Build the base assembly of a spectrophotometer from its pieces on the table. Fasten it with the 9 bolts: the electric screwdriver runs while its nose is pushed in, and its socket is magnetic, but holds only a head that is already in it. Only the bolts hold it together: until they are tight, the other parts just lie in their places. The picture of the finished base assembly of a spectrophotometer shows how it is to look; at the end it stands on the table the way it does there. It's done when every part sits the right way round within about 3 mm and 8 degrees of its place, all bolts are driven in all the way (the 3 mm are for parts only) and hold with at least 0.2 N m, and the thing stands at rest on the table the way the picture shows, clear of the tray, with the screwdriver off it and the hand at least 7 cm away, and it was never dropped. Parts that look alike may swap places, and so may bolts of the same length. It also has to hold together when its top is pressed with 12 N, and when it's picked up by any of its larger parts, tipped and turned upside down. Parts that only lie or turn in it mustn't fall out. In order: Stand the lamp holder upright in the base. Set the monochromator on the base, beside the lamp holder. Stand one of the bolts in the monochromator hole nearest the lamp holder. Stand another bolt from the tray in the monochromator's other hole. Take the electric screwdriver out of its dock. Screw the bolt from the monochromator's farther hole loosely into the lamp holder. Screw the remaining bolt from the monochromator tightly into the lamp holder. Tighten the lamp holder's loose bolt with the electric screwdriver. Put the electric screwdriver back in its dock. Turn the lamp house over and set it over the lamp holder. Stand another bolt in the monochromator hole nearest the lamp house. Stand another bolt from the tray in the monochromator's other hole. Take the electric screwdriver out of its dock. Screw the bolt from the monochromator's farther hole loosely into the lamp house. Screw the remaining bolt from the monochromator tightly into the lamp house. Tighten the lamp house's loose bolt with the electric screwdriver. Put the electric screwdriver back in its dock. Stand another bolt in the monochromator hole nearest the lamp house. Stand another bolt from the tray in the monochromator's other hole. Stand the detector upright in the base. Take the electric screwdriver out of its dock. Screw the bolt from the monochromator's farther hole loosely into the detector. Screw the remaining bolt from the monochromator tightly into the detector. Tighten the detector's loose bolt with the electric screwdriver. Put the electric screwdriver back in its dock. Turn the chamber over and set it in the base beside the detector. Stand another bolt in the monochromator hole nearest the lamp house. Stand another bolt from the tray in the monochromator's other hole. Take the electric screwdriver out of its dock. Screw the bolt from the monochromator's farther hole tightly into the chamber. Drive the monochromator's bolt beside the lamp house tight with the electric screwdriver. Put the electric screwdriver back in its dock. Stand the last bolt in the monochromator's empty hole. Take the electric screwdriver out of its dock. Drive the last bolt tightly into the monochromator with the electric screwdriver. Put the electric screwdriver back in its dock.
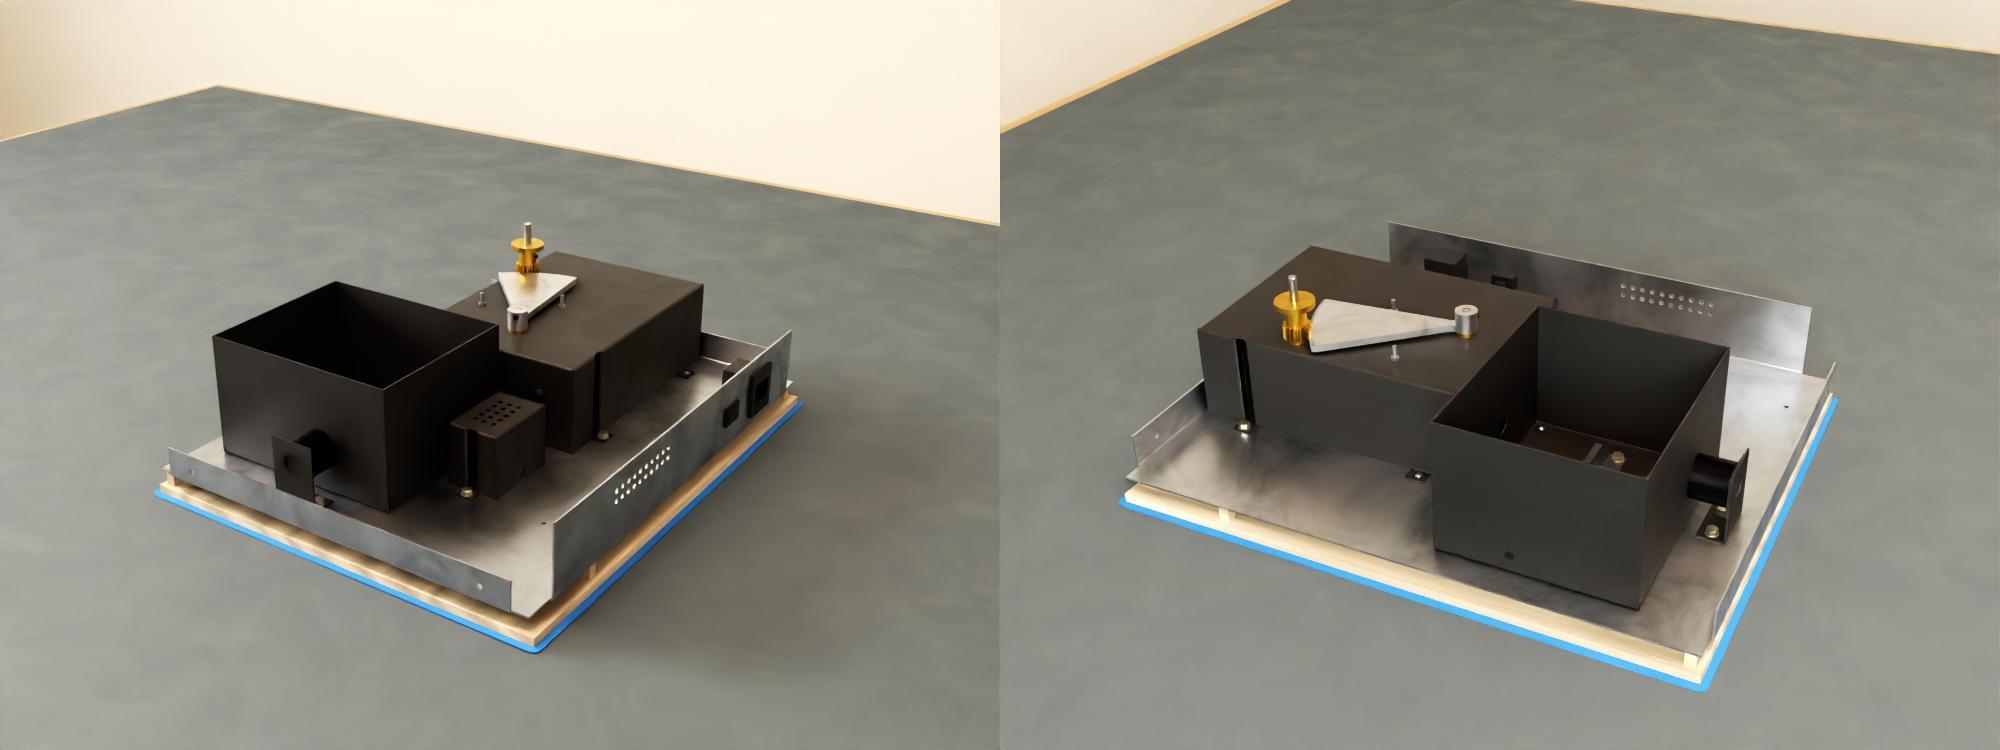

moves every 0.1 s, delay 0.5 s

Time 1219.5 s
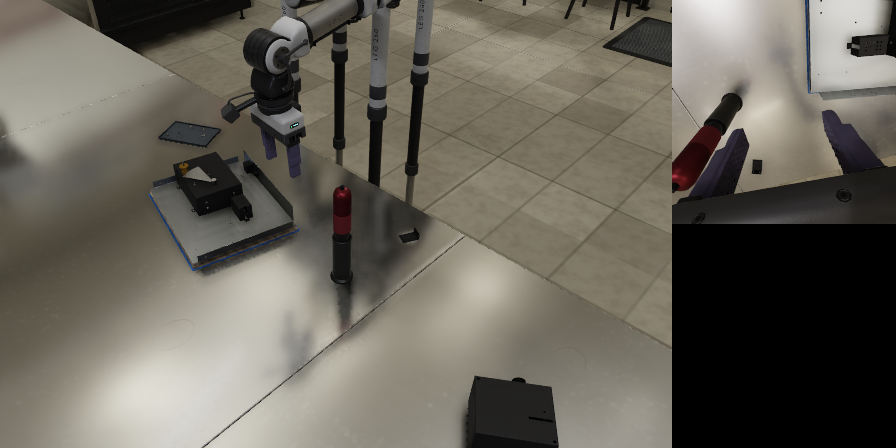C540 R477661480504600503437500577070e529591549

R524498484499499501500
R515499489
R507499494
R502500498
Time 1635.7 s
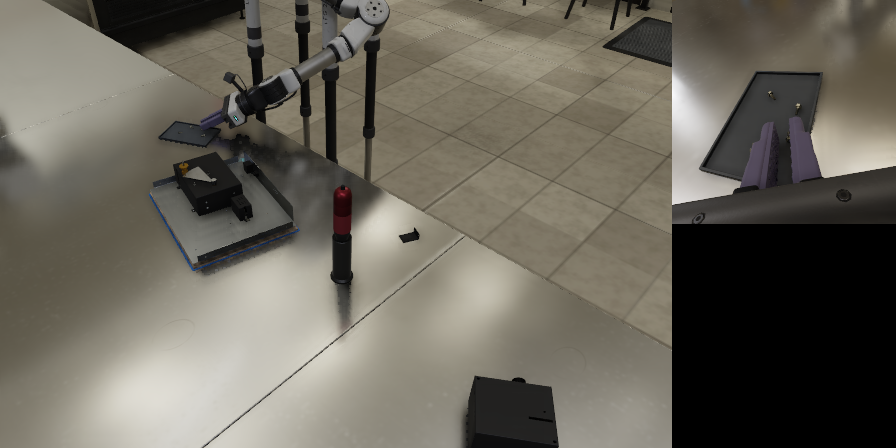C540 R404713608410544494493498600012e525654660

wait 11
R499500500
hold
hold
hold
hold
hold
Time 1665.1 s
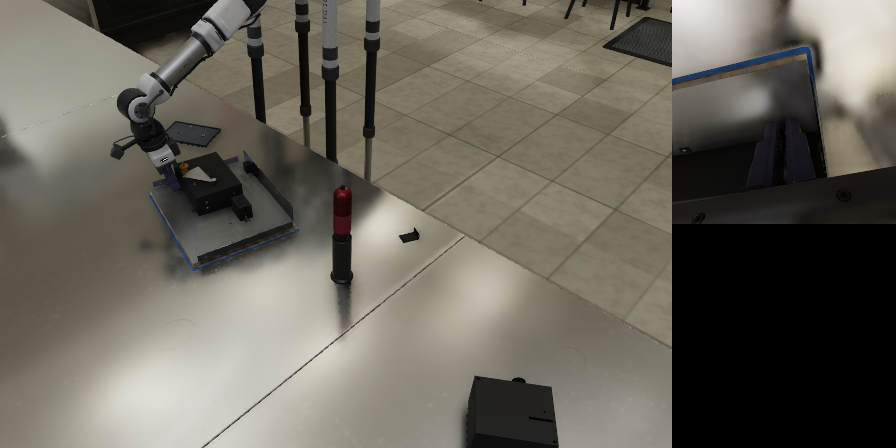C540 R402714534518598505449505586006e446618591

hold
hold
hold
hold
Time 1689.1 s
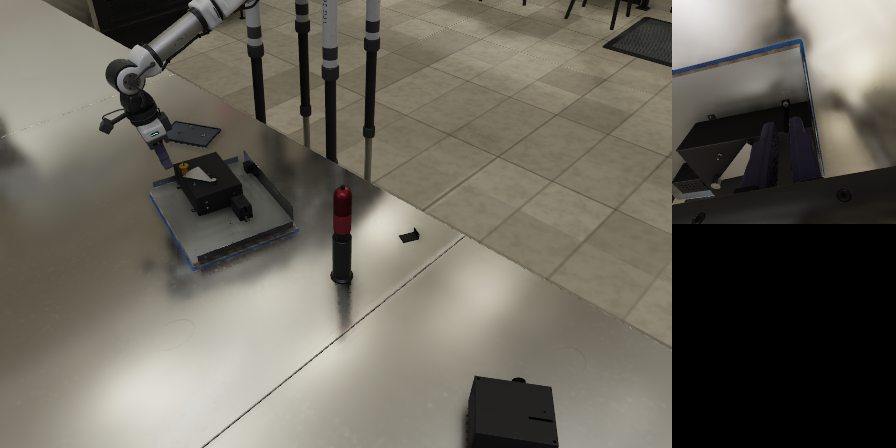C540 R400695533518598505449505586012e448607592

hold
hold
hold
hold
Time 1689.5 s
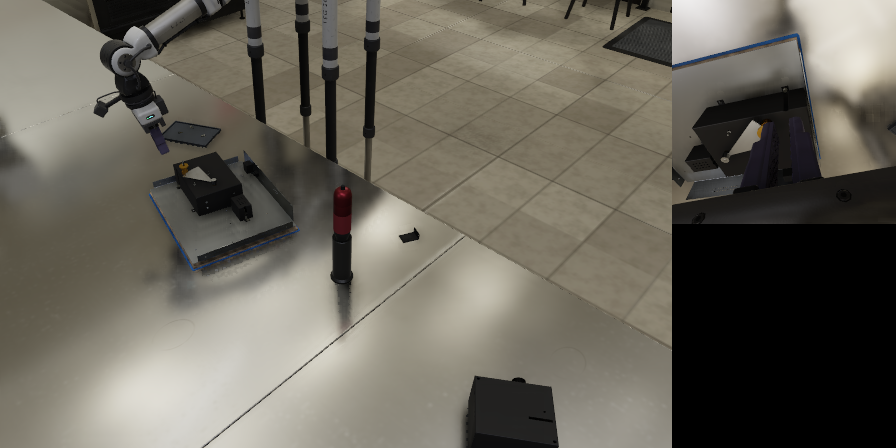C540 R400686533518598505449505586012e449602593

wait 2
B501502500
B502506500
B504510500
B506514500
B507518500
B508522500
B510525500
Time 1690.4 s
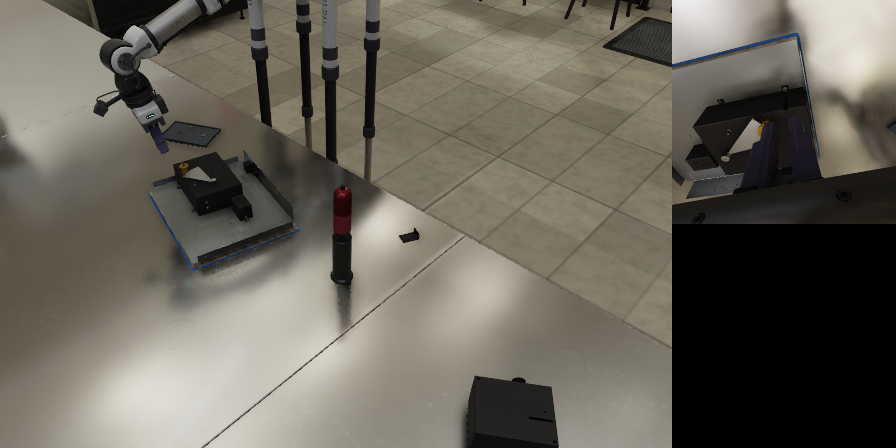C540 R400686533518598505449505586012e449602593

B512528500
B513532500
B513535500
B514537500
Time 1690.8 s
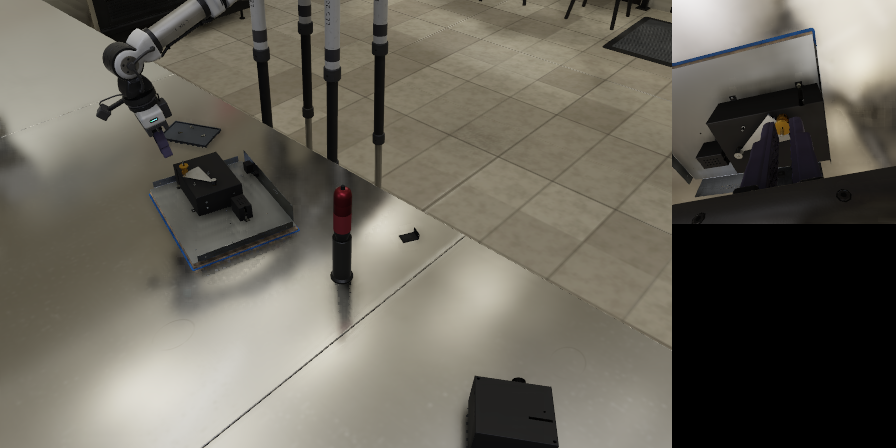C540 R404686528518598505449505586012e453602587

B515538500
B516540500
B517542500
B517543500
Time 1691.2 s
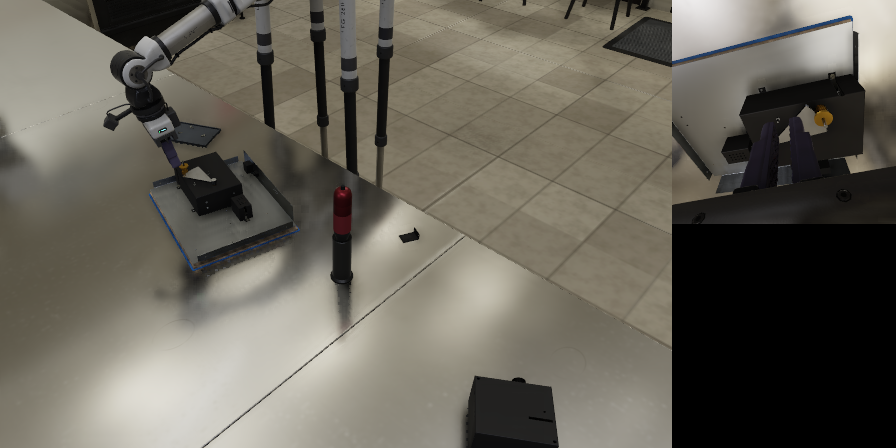C540 R411686517518598505449505586012e461602577

B517544500
B517544500
B517543499
B517543500
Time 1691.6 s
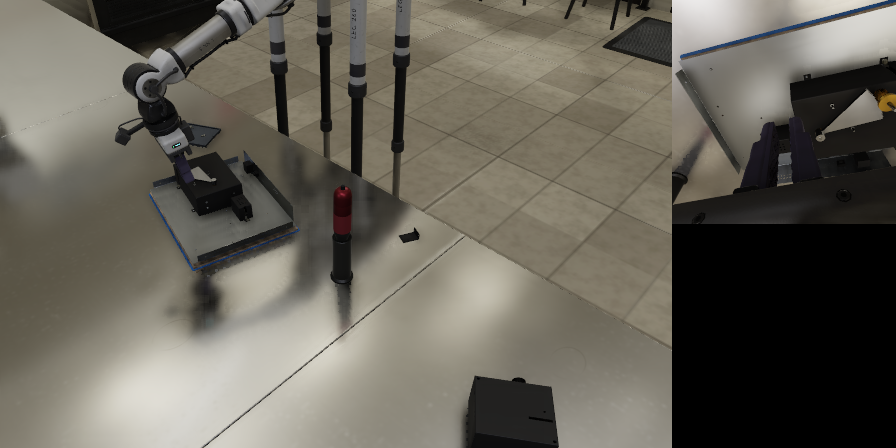C540 R422686502518598505449505586012e471602562

B517542500
B516541500
B515539500
B515537500
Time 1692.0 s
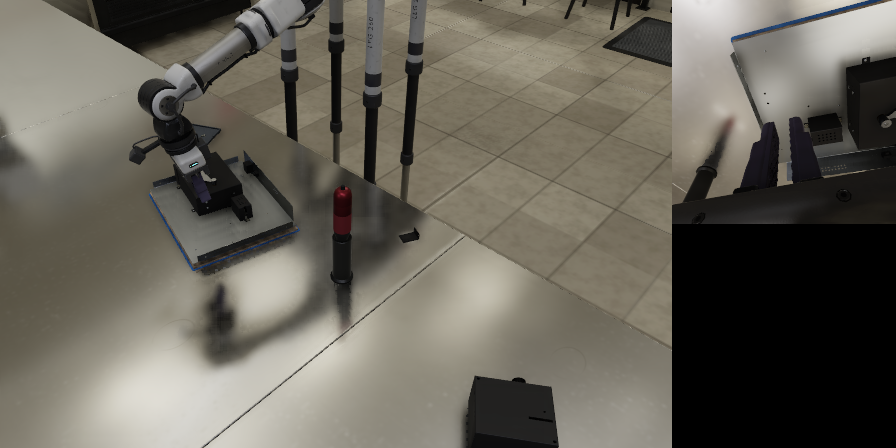C540 R434686485518598505449505586012e483602545

B514534500
B512532500
B511529500
B510526500
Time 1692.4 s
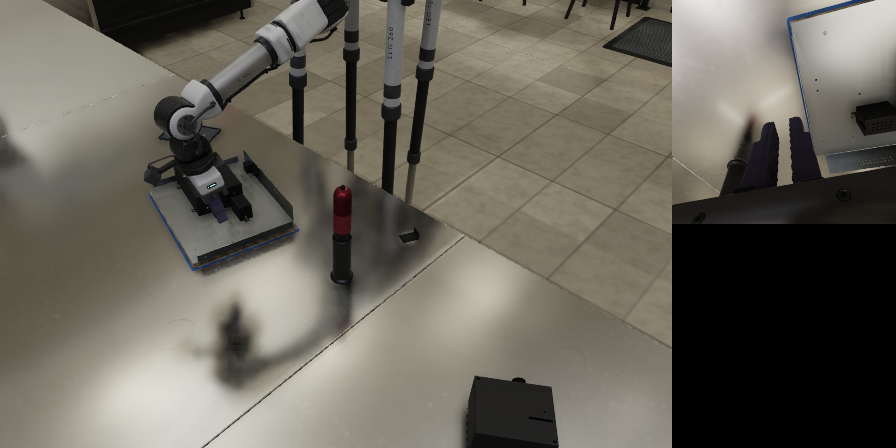C540 R444686471518598505449505586012e494602529

B509522500
B508518500
B506515500
B504511500
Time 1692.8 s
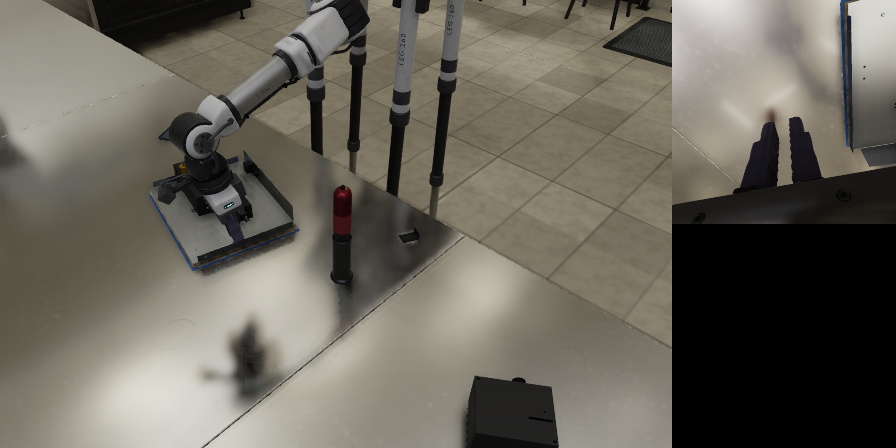C540 R454686456518598505449505586012e504602515

B502507500
hold
hold
hold
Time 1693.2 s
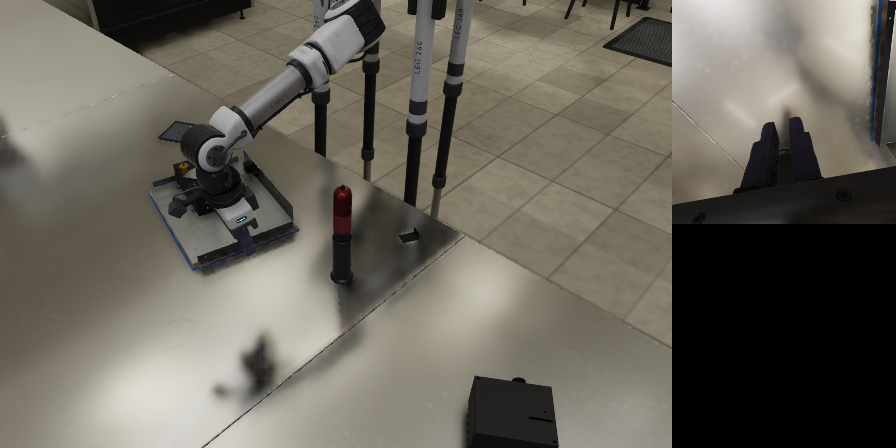C540 R460686447518598505449505586012e510602506

hold
hold
hold
hold
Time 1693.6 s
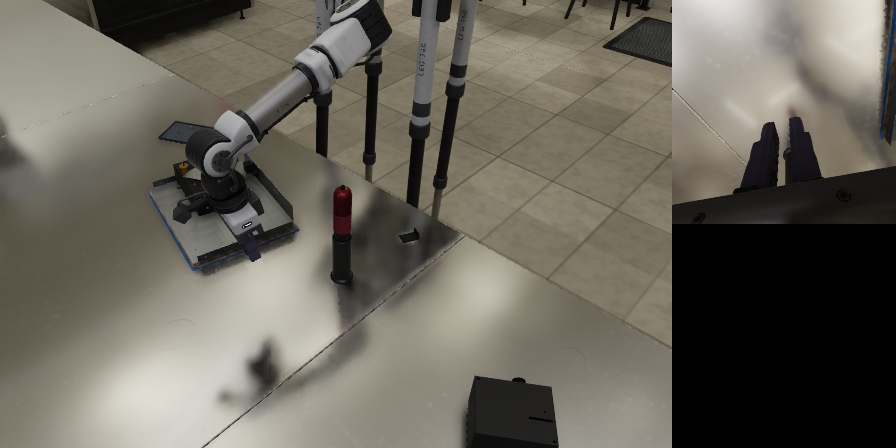C540 R463686444518598505449505586012e512602503

hold
hold
hold
hold
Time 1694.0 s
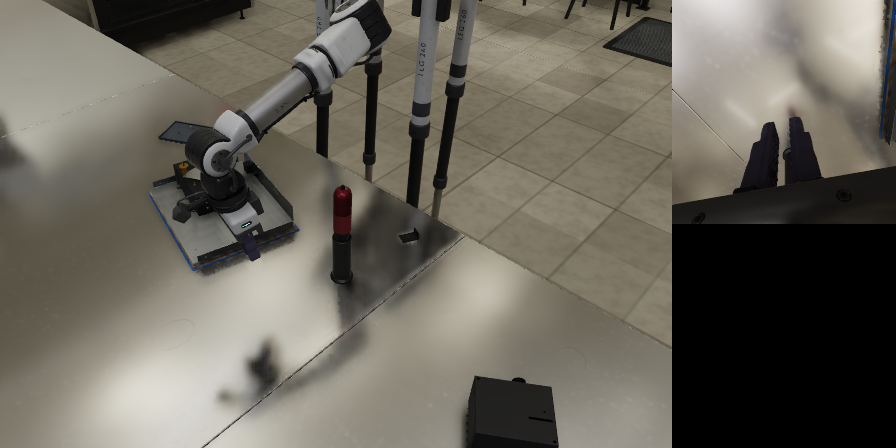C540 R463686444518598505449505586012e512602503

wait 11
R504496502500498501500
R509491505501496501500
R518483509502492502500
R524475514502488503500
R530470518503485504500
R533467520503484504500
R534466519503483503500e542483516
R534466518504483502500e542493516
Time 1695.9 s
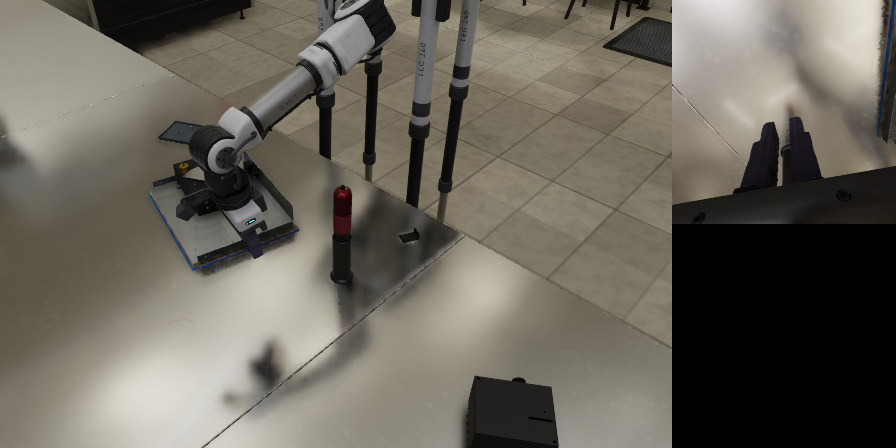C540 R464684445517598506447504584012e514600504

R536469518504483502500e542498517
R538472520505482501500e543502519
R540480521505481500500
R541490521506481500500
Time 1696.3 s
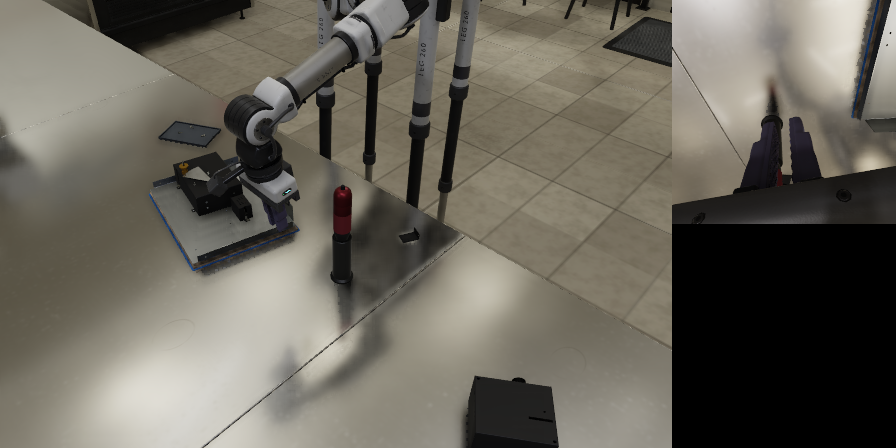C540 R477672452510599512430498572012e530590509

R539504521506482500500
R537517520506483499500
R534528519507484499500
R530534517507486499500
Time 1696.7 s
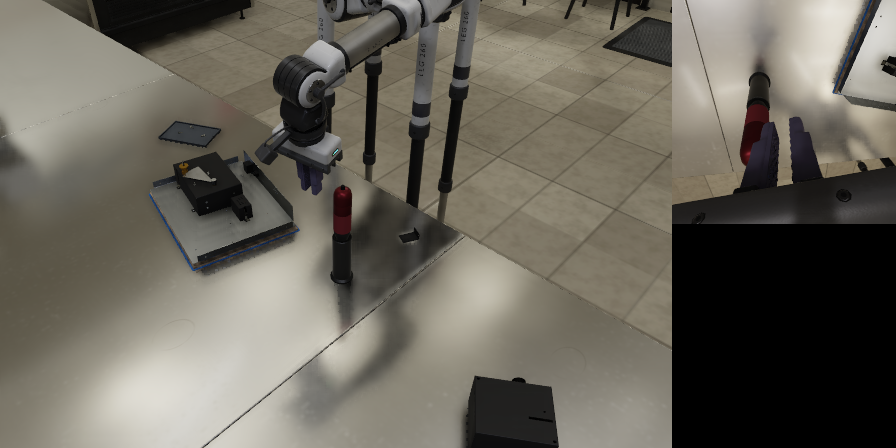C540 R492658461503598519414493551012e549588517

R529538517507487499500
R528539516507488499500
R527539515507488499500
R526539514508488498500
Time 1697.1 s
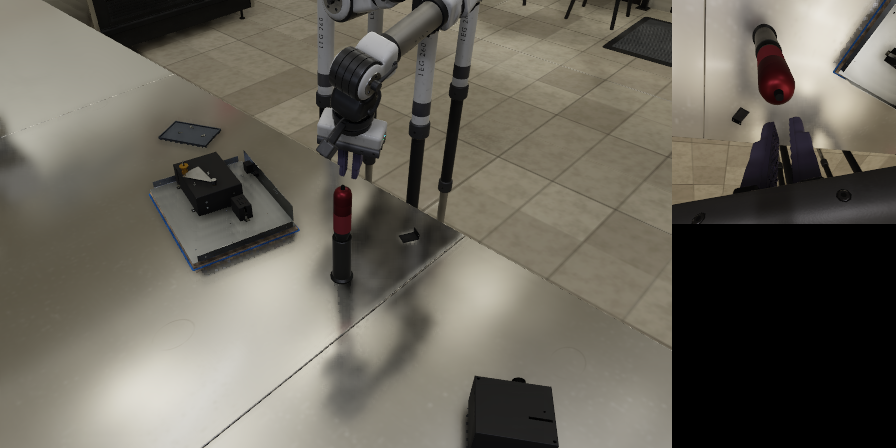C540 R509659470497596527404490525012e563587527

R524539513508489498500
R523539513508490499500
R524539513509490499500
R524538514509490498500
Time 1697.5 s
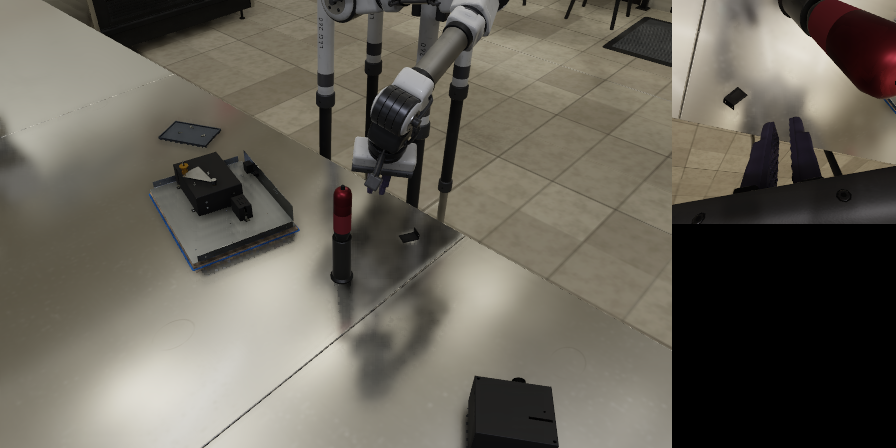C540 R522675478491593536401490503012e571595532

R523536514509490498500
R521533512509491498500
R515525508507494498500
R509516505504497499500
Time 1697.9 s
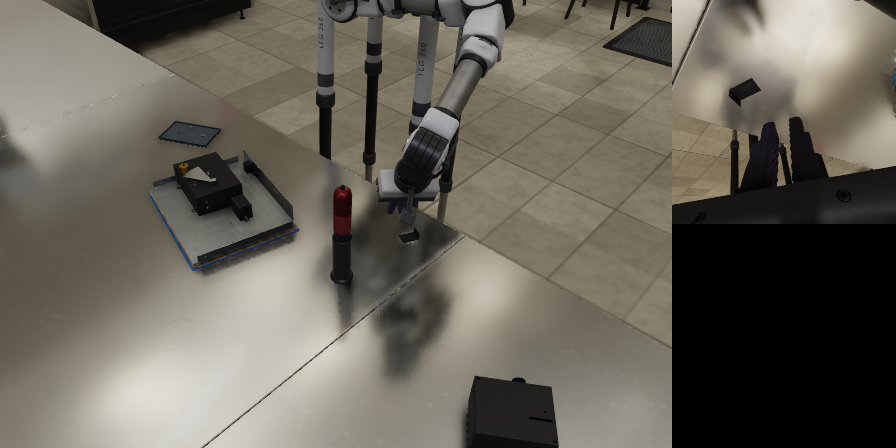C540 R531690483487589544401492487012e575605533

R505507502
R502502501500499500500
hold
hold
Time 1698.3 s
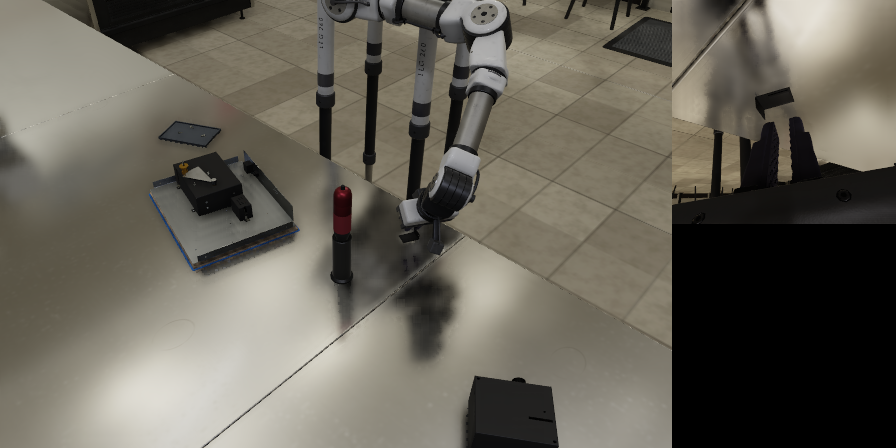C540 R542707489481582554404497471012e576616533

hold
hold
hold
hold
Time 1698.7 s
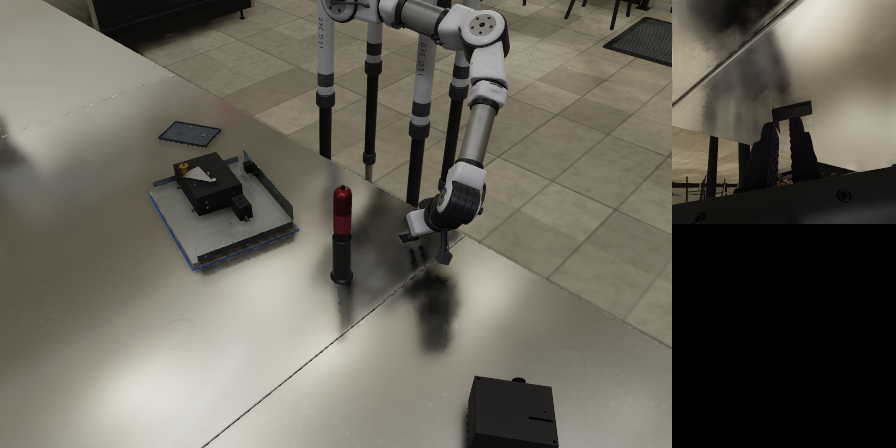C540 R545713491479579557406499466012e576620533

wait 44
R501501501
R503503501
R504504502501500500500
R503505502
R502506503
R501506503
R500504503
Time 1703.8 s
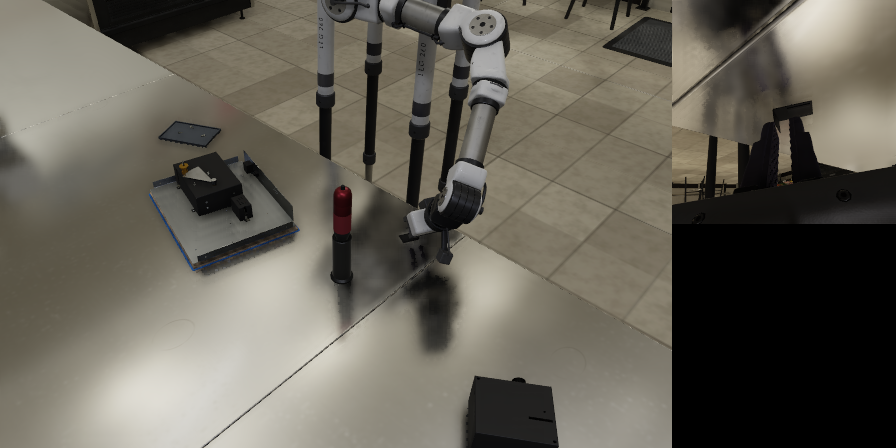C540 R546713492479579557406499466012e576620533

R500502502
R500501501
hold
hold
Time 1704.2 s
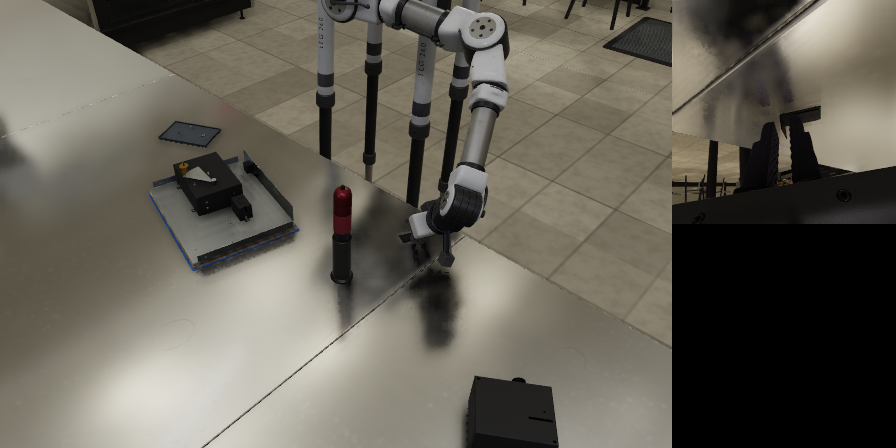C540 R547715493479579558406500466012e576621534

hold
hold
hold
hold
hold
R500500500500500500488
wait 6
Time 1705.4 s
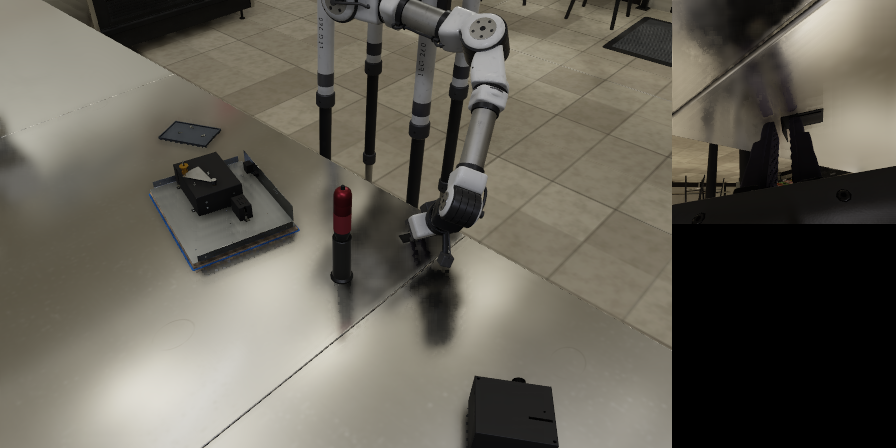C540 R547716493479579558406500466012e577621534

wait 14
R500498500
R500495500
R500491500
R500489500
R500490500
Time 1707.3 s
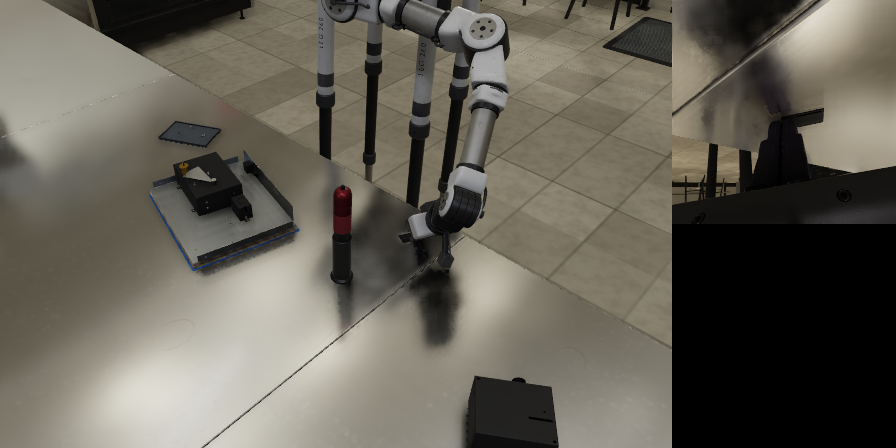C540 R547716493479579558406500466001e577621534

R500493500
hold
hold
hold
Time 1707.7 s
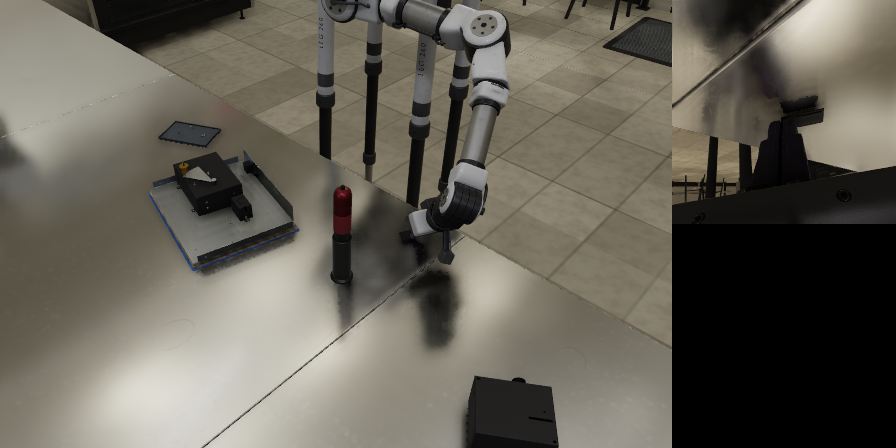C540 R547713493479579558406500466001e577620534

hold
hold
hold
hold
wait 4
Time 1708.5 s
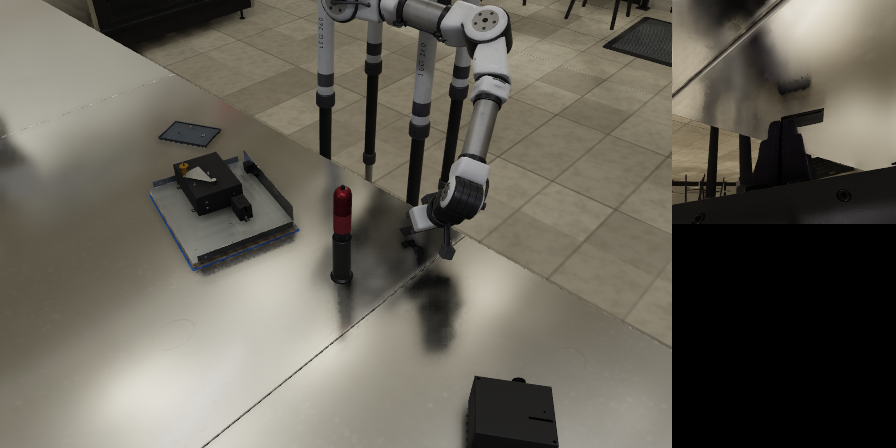C540 R547711493479579558406500466001e578618535

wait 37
R499497499
R499493498499501501500
R496486495497502502500
R492478490493503504500
R486473485490505506500
R482470481487507508500e505487508
R479469479486509509500
R479466480486509508500
R480465481487508507500
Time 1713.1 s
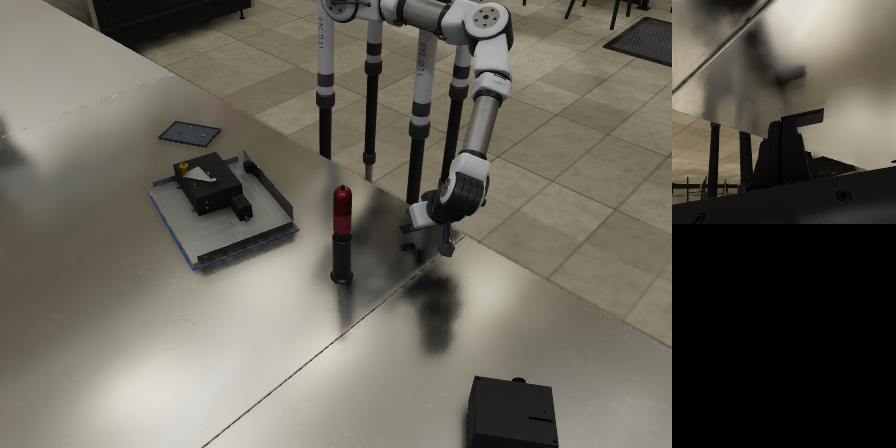C540 R546709493479579557406498467001e578616535

R481466482488508506500
R481465481489508506500
R482464480489508506500
R482463480489508506500
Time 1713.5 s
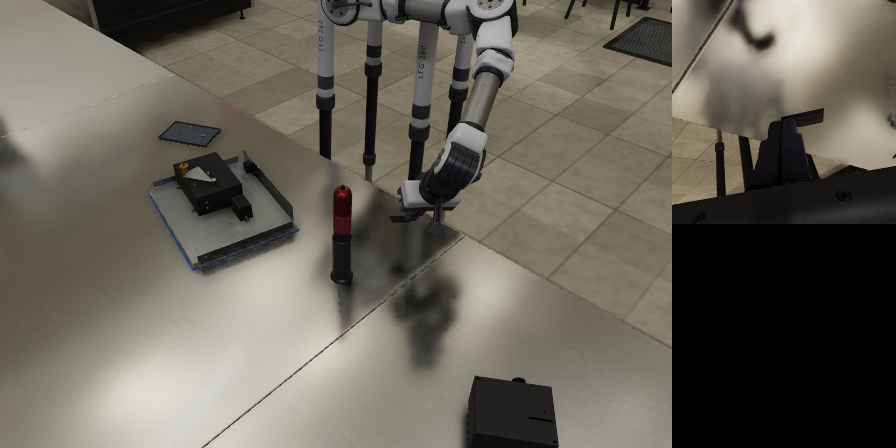C540 R540697486475586545404485477001e580610538

R482463481489509505500
R482465480489509505500
R481468478489510505500
R479474475488511505500
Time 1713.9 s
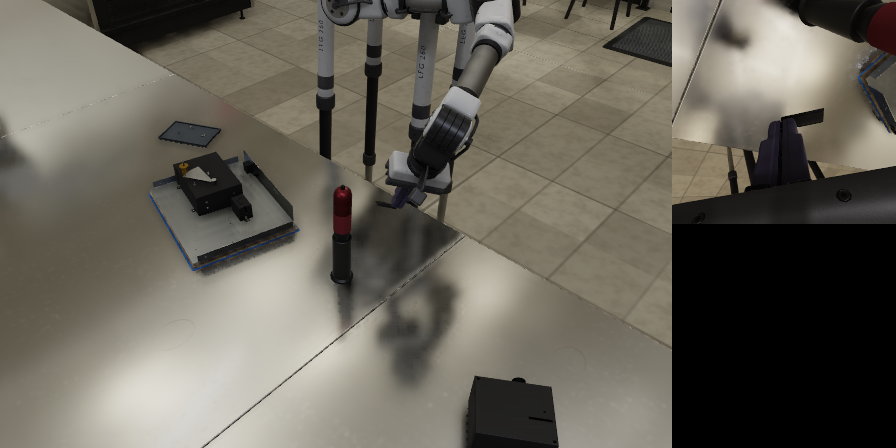C540 R530680476471591529404471496001e580603540

R475482472486512506500
R472493471485513507500
R471504473485514507500
R473515474485513507500
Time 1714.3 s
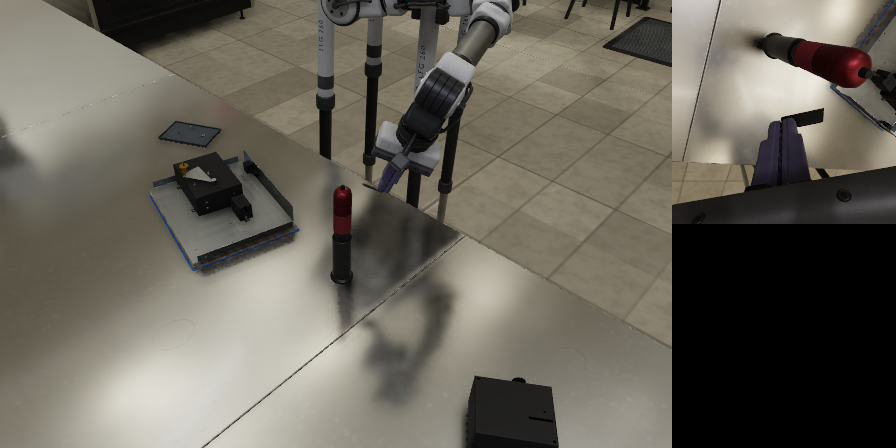C540 R522663467468593518407465514001e578598539

R476524476486511507500
R479531478487509506500
R480535479487509506500
R481536480487508506500
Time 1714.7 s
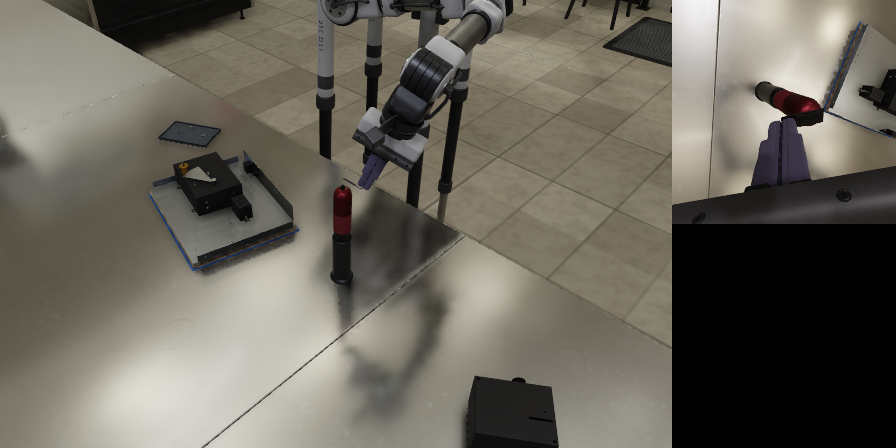C540 R512655455462592505416463538001e574600533

R481536481487508506500
R482536481486507506500
R482536482486507506500
R483536482486506506500
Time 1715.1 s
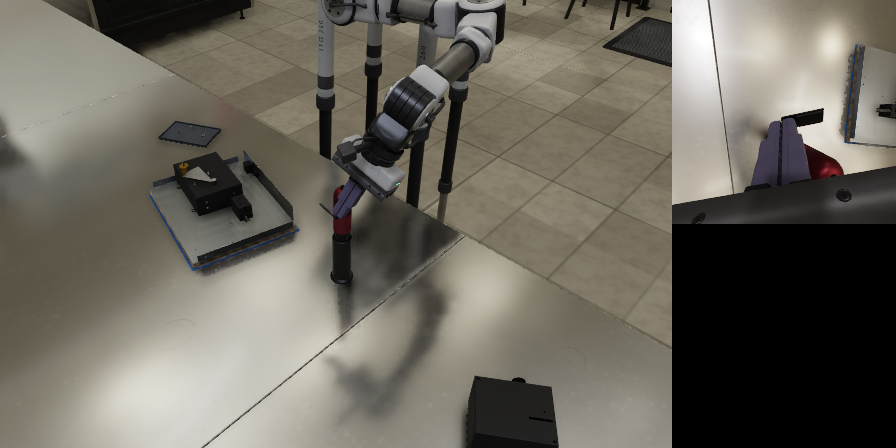C540 R501665444453588494428466560001e571611528

R483536482485506506500
R483535482484506507500
R481533481483505507500
R481532482484504506500
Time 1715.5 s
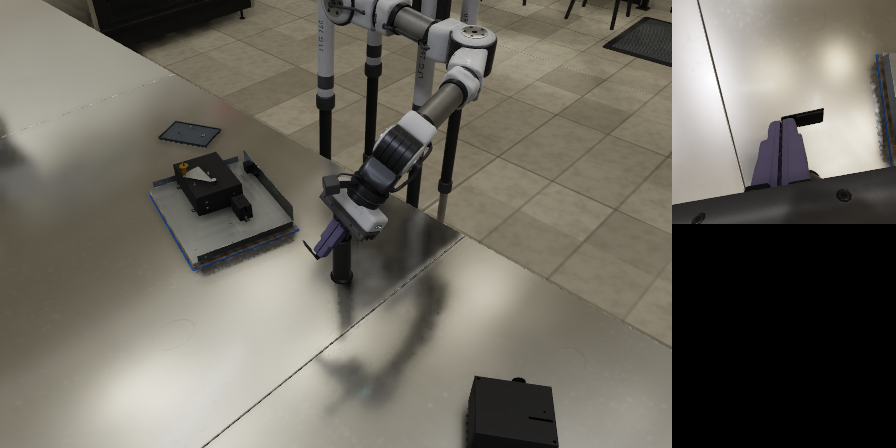C540 R494678437445582485438472573001e568625525

R485530486487504505500
R491526491492502504500e481523503
R496519496496500502500
R499512499
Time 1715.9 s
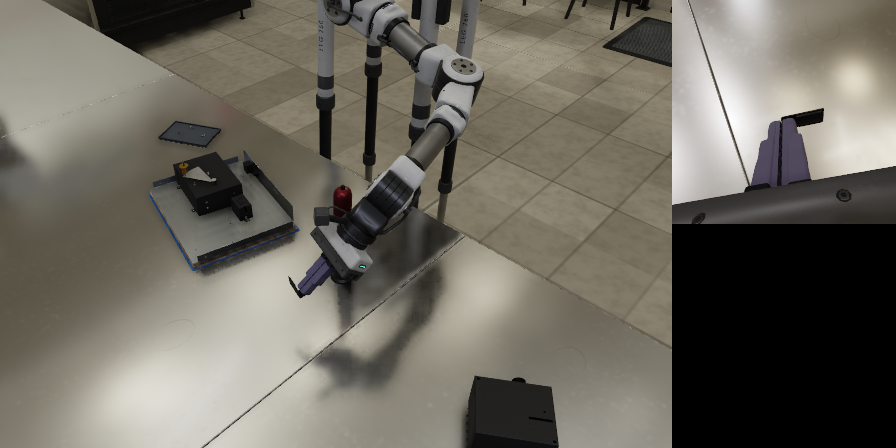C540 R485695427435571472449486585001e563642524

hold
hold
hold
hold
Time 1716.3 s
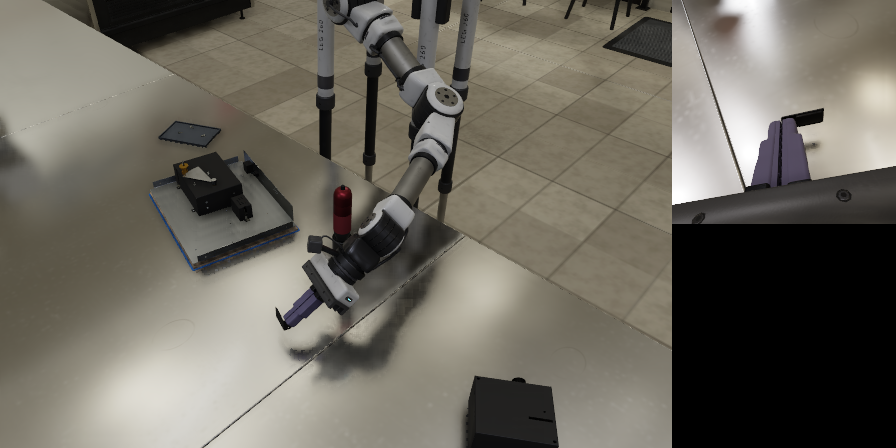C540 R479708421428560464455499589001e554656525

hold
hold
hold
hold
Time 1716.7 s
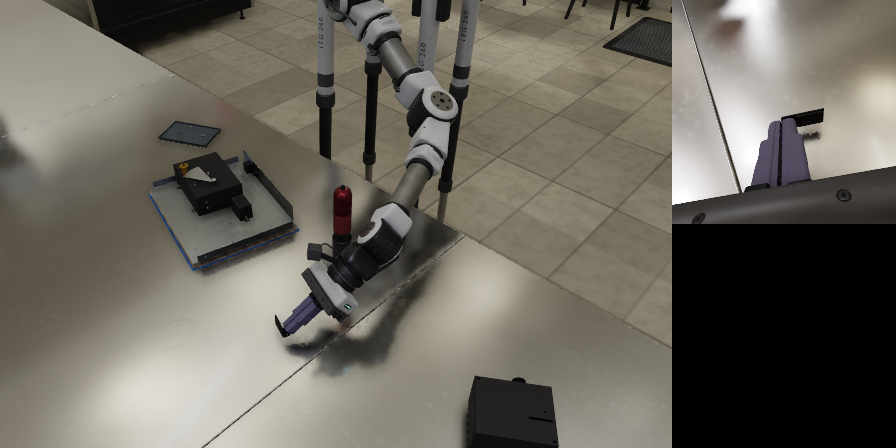C540 R479711421428559463454500589001e552658525

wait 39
R500501500
R500503500
R500505500
R500507500e501508500
R500508500
R500507500e501509500
R500500500e499499500
hold
hold
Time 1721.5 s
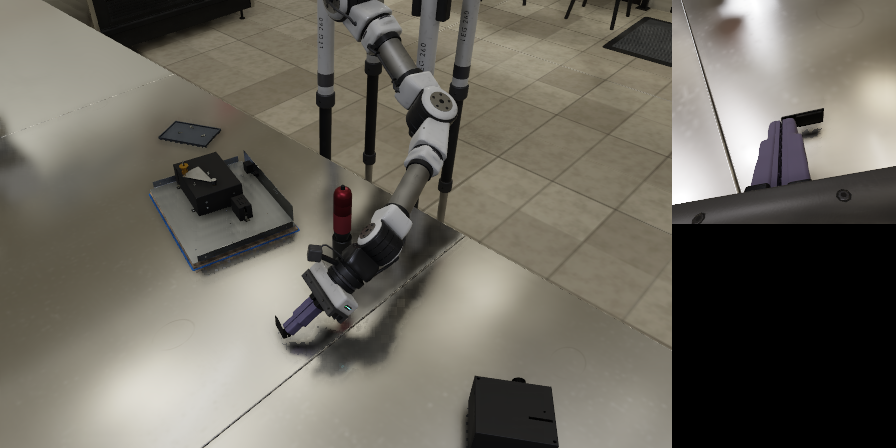C540 R479712421428559463454500589001e552658525

hold
hold
hold
hold
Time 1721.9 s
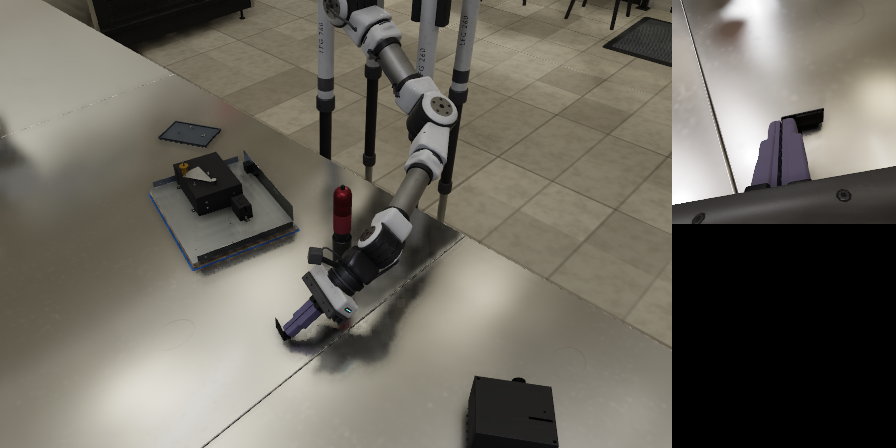C540 R479713421428559463454500589001e553661525

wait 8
R500500500500500500514
R500500500500500500511
hold
hold
hold
hold
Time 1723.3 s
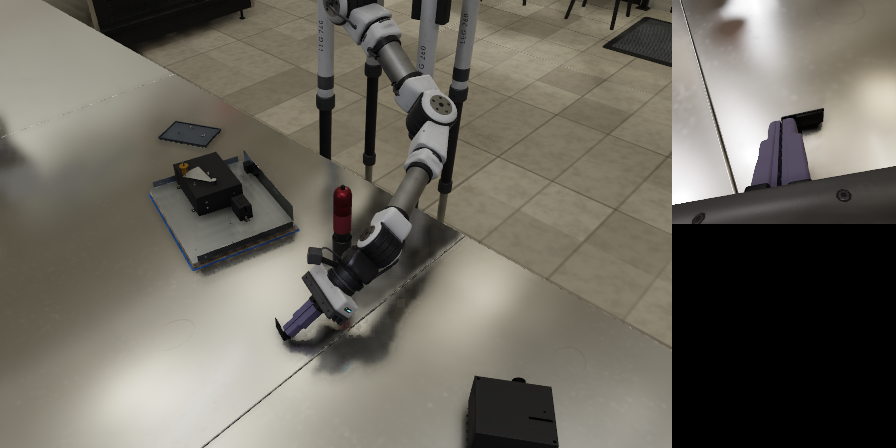C540 R479714421428559463454500589001e552660525

hold
hold
hold
hold
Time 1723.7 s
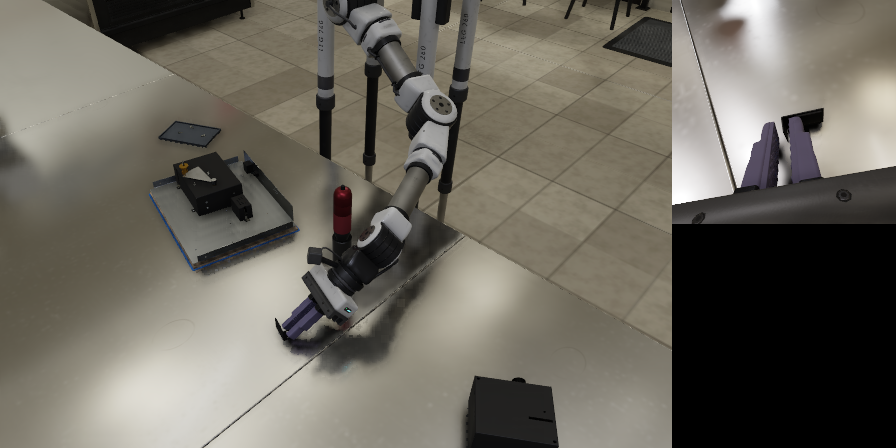C540 R479714421428559463454500589012e552660525

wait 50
R501499501
R503497502
R507495503
R509492504
R507486503
R505480502
R503471502500500499500
R501464502499501498500
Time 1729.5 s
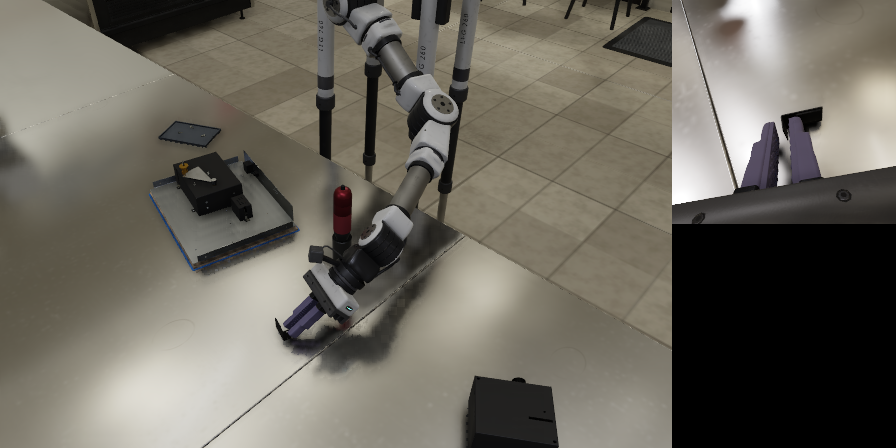C540 R479713421428559463454500589012e553660526

R499467502497503492500
R498474502494505485500
R497480502492508478500
R496486504490510472500
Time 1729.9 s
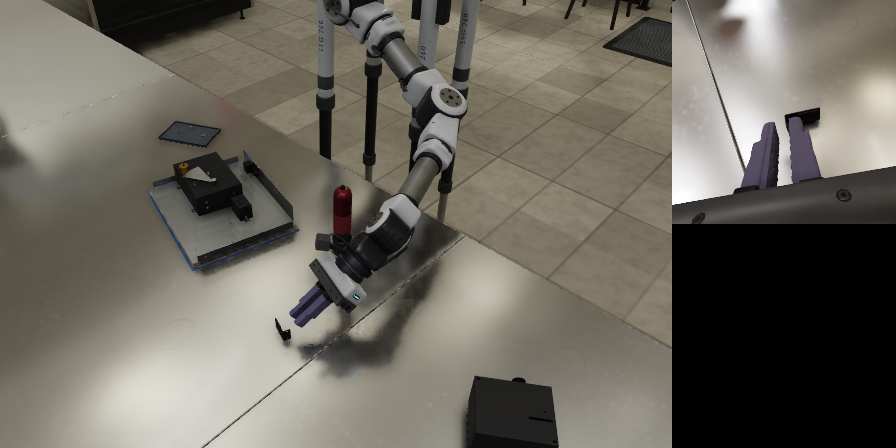C540 R482706423428559463454500589012e557657527

R495491505490512470500
R495496505491514471500
R494504505491516472500
R494511505491517472500
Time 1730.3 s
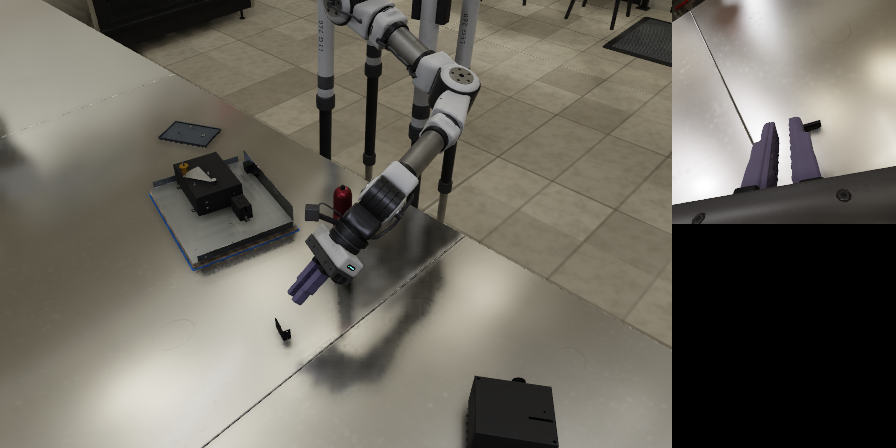C540 R482692424437568462460513591012e562645525

R494516504492518473500
R493518504492519474500
R493519505491519474500
R492518505491519473500
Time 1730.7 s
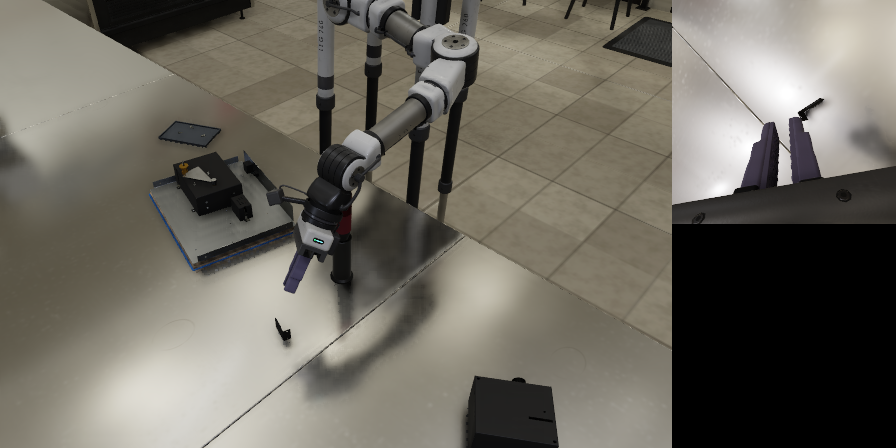C540 R480689426464585461490538592012e559625518

R493518504491518472500
R493517504490517472500
R495515503490516472500
R495514503491514471500
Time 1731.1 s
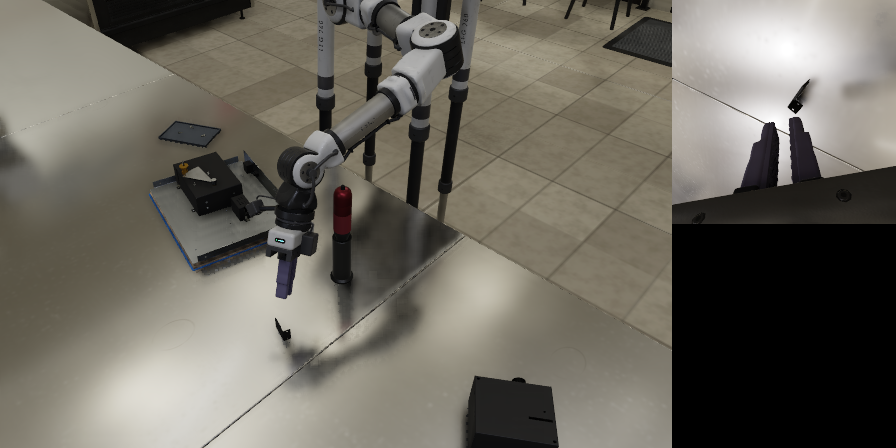C540 R477696428488589457533545583012e549616512

R495514502491511471500
R496512502492509473500
R498508502494506480500e474513497
R498504501496504487500e490516499
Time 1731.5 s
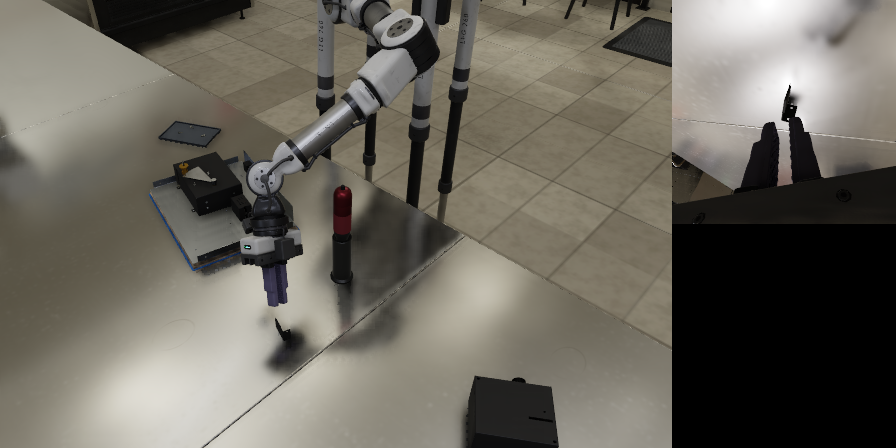C540 R474704429509584446566535566012e535613506

R499502501498501494500
R500500500499500498500
hold
hold
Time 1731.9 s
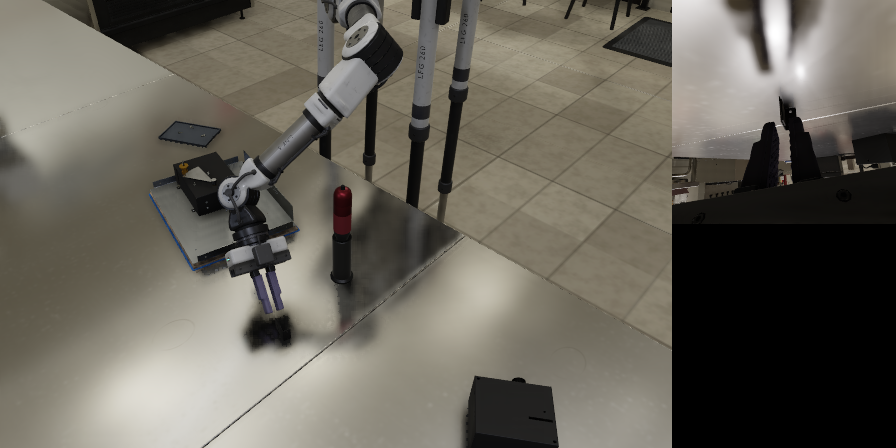C540 R472710430532566432588506547012e518614503

hold
hold
hold
hold
